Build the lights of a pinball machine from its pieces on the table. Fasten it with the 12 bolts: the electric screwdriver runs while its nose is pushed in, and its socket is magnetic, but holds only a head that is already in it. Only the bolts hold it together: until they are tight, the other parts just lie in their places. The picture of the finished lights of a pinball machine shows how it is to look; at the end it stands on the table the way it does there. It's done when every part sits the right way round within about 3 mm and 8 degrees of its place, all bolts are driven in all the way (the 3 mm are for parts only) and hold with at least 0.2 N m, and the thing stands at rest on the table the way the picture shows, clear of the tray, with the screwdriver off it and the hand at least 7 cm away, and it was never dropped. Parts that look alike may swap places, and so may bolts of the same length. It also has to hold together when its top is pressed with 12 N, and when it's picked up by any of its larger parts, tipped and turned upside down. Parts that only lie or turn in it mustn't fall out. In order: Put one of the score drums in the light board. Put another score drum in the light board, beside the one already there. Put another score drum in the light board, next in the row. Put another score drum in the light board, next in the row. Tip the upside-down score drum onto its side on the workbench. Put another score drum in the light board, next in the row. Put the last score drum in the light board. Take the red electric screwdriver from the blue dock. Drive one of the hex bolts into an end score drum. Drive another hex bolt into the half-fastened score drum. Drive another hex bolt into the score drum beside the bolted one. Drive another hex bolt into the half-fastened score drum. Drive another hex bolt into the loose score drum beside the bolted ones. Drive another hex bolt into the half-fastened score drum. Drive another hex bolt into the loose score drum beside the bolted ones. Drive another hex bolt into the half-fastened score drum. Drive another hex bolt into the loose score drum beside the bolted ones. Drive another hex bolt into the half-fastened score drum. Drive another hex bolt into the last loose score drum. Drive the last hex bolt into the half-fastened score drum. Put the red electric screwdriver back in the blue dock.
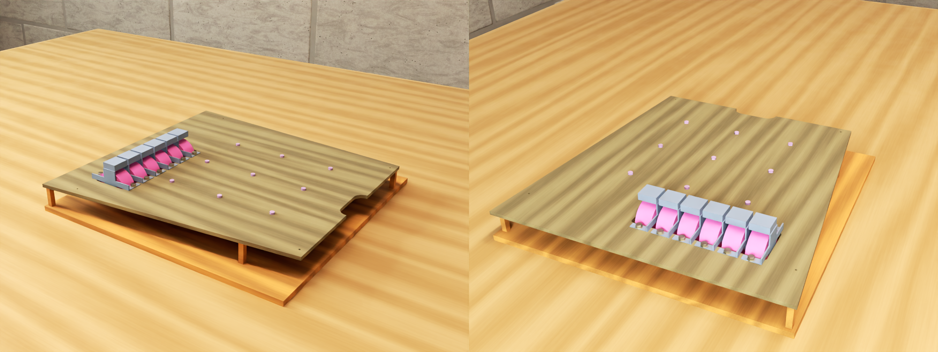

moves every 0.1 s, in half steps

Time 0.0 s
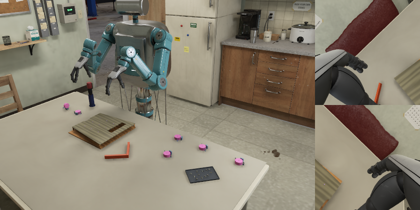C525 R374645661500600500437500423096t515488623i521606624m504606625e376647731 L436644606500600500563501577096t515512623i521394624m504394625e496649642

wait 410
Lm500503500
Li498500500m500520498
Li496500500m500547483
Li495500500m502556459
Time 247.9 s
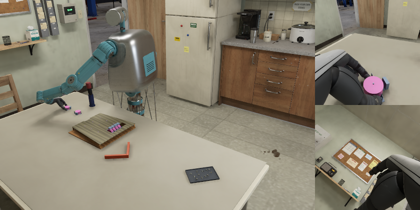C525 R359662883420548536457412520072t515487623i515605624m506544574e480666860 L317722716559580510516500401024t514481624i515429626m507455563e354659681

Lt500502500i500498500
Lt500504500i500496500
Lt500508500i500490500m500501505
Lm500501506
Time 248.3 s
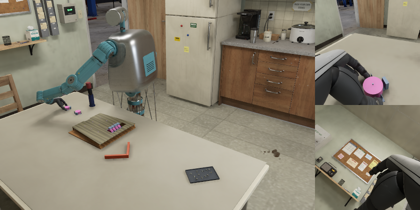C525 R359662883420548536457412520072t515487623i515605624m506544574e480666860 L317722716559580510516500401033t514487624i515422626m507456565e354659681

Lt501504500m500500507
Lm500500506
Lm500500505
hold
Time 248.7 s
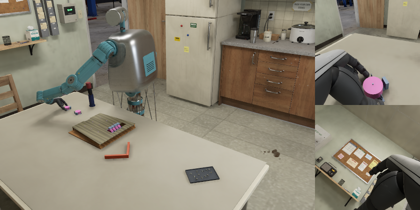C525 R359662883420548536457412520072t515487623i515605624m506544574e480666860 L317722716559580510516500401037t515489624i515418626m507456573e354659681

Lm500500502
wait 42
L498496500
L492482499
L488466498t500496500i500504500
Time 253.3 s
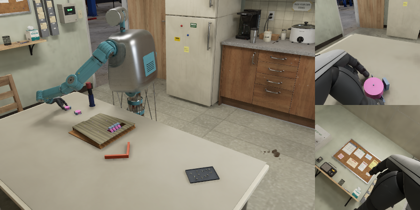C525 R359662883420548536457412520072t515487623i515605624m506544574e480666860 L316721716559580510516500401037t515489624i515418626m507456574e354659681

L489454498t500490500i500510500
L495442495500498500500t500497500i500503500
L501422492500496498500t500492499i501507499m500500498
L509420482502490498500t500488498i501512498m500500497e528486436
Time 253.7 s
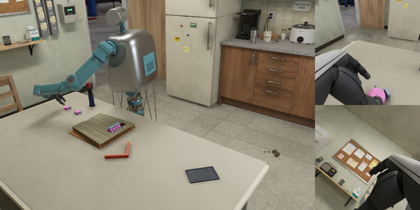C525 R359662883420548536457412520072t515487623i515605624m506544574e480666860 L315708715559580511518500402027t515483624i515425625m507456574e356657674

L523444466504476497500t500486498i501514498m500500497
L532472452504466497500t501489498i501511498m500500497
L536490447503464495500t500504501i499494501m499500503
L536496447505464495500m499501503
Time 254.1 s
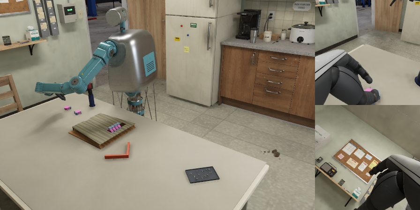C525 R359662883420548536457412520072t515487623i515605624m506544574e480666860 L321700707556579524538501407008t516470623i516437624m506456571e368655657

L535498445505462495500
L537500445504462497500m500500501
L535502445504462497500
L536502447503464495500
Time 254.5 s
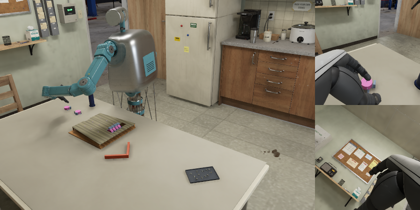C525 R359662883420548536457412520072t515487623i515605624m506544574e480666860 L328699696548577542562503422019t515477624i515429625m506457574e386652644

L536502449503464495500
L538502449503464495500
L538502449503464495500
L538502449503464495500
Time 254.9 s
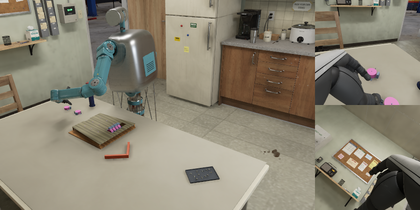C525 R359662883420548536457412520072t515487623i515605624m506544574e480666860 L335699685537574555581502442020t515477624i515428625m506457574e405652640

L538502449504464497500
L538502449504464497500
L538502449503464495500
L536502451503464495500
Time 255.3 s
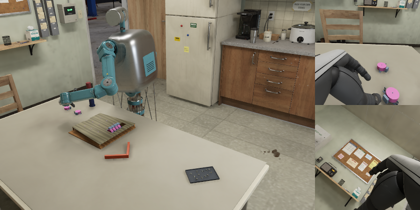C525 R359662883420548536457412520072t515487623i515605624m506544574e480666860 L342699674522572566594501466020t515477624i515428625m506457574e422652642

L535500456504466497500
L529500465504472497500
L515500481
hold
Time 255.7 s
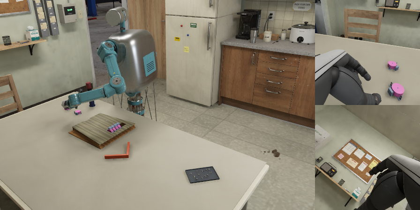C525 R359662883420548536457412520072t515487623i515605624m506544574e480666860 L348699667510570570599500485020t515477624i515428625m506457574e433651645

L500500500500500500500
hold
L500500500
hold
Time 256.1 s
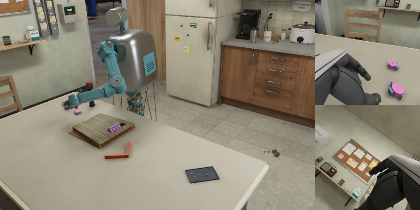C525 R359662883420548536457412520072t515487623i515605624m506544574e480666860 L348699667510570570599500485020t515477624i515428625m506457574e433651645

hold
hold
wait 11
L498504502
L494514513
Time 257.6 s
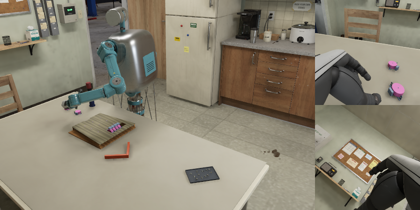C525 R359662883420548536457412520072t515487623i515605624m506544574e480666860 L347700667510570570599500485020t515477624i515428625m506457574e433652645

L488526526
L485542541
L480552548498500500500
L480556552e480526514
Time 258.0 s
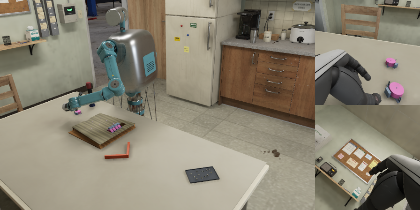C525 R359662883420548536457412520072t515487623i515605624m506544574e480666860 L344709676510571570599500485020t515477624i515428625m506457574e430657648

L484552551
L495542541
L503530528
L502516514
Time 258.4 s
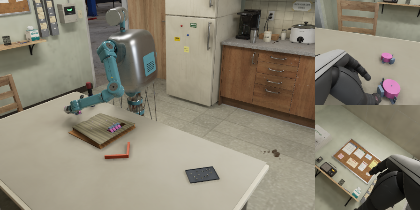C525 R359662883420548536457412520072t515487623i515605624m506544574e480666860 L343718684510571570599500485020t515477624i515428625m506457574e428661651

hold
hold
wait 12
L501506508
L503516518
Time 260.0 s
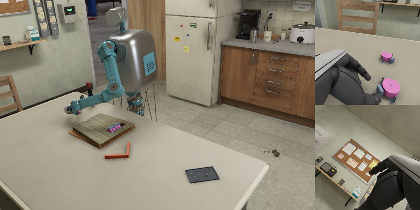C525 R359662883420548536457412520072t515487623i515605624m506544574e480666860 L343718685510571570599500485020t515477624i515428625m506457574e428662651

L504520522
L503518518
L504514513
L504510510
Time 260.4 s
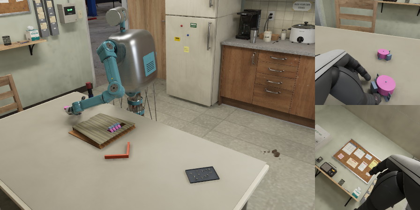C525 R359662883420548536457412520072t515487623i515605624m506544574e480666860 L344722689510571570599500485020t515477624i515428625m506457574e429664654

L501506506
hold
hold
Lt500496500i500503500
Lt500495500i500504500
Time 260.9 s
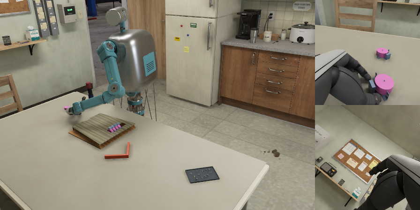C525 R359662883420548536457412520072t515487623i515605624m506544574e480666860 L344723689510571570599500485018t516476624i515430625m506457574e429664654

hold
Lt500496500i500504500
Lt499497500i499504500
Lt499497500i500504500
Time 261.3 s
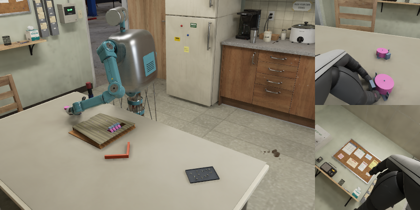C525 R359662883420548536457412520072t515487623i515605624m506544574e480666860 L344723689510571570599500485011t516471624i515434625m506457574e429664654

Lt499497500i500504500
Lt499497500i500505500
Lt499497500i500504500
Lt499496500i500505500
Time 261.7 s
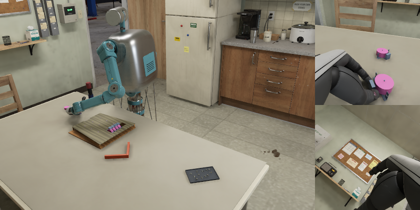C525 R359662883420548536457412520072t515487623i515605624m506544574e480666860 L344723689510571570599500485006t516469625i515438626m506457574e429664654

Lt500498500i500501500
Lt500496499i501505499
Lt500491497i501509497m500500497
Lt500487496i502513495
Lm500500497
Lt501487496i502513496m500500497
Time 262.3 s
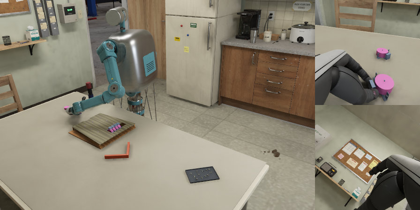C525 R359662883420548536457412520072t515487623i515605624m506544574e480666860 L344723689510571570599500485004t516467624i516440625m506456570e429664654

Lm500500497
Lm500500497
Lm500500497
Lm500500497
Lm500500497
Lm500500497
hold
Lm500499498
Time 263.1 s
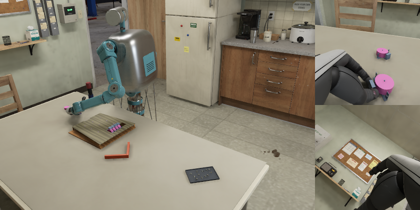C525 R359662883420548536457412520072t515487623i515605624m506544574e480666860 L344723689510571570599500485004t516467624i516440625m506455563e429664654

hold
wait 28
L500498500
L500486500
L500470500
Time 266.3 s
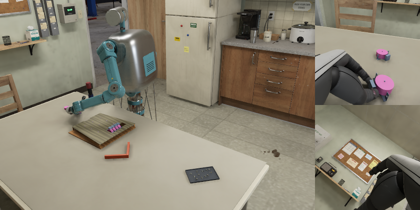C525 R359662883420548536457412520072t515487623i515605624m506544574e480666860 L344721689510571570599500485005t516467624i516440625m506455563e429663654

L500456500500502500500
L498450500
L498452500
L500458500
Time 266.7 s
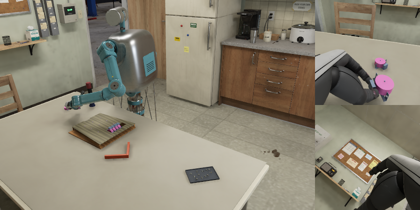C525 R359662883420548536457412520072t515487623i515605624m506544574e480666860 L344711689511571569599500484005t516467624i516440625m506455563e430659650

L500472500
hold
hold
hold
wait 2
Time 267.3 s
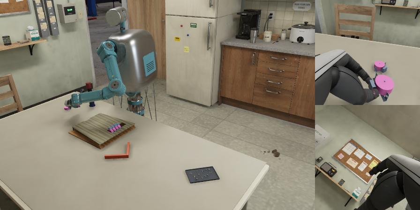C525 R359662883420548536457412520072t515487623i515605624m506544574e480666860 L344708690511571570599500484005t516467624i516440625m506455563e431658649

hold
hold
Le507528527
L500498498e510554559
Le504564574
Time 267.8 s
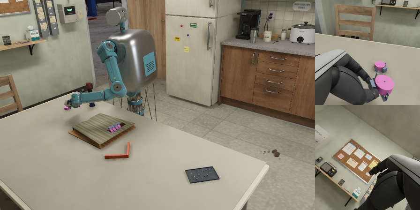C525 R359662883420548536457412520072t515487623i515605624m506544574e480666860 L344708689511571570599500484005t516467624i516440625m506455563e432663655

L500500500e495562578
L500502500500500500500e487560579
Le477554581
Le469550580
